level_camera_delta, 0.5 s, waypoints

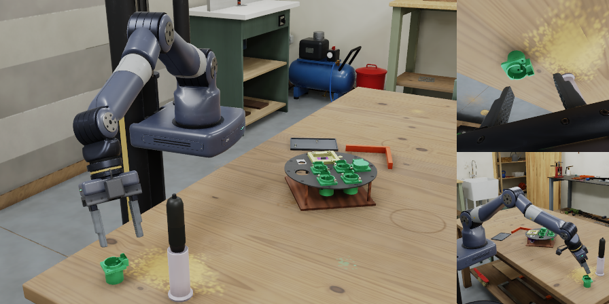R -224 561 954, 21 91 -37, 88 -1 48, 62. Base. Camera 652, -1 38 93, 100 2 0

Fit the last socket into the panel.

R485524483499500500500 B500500500
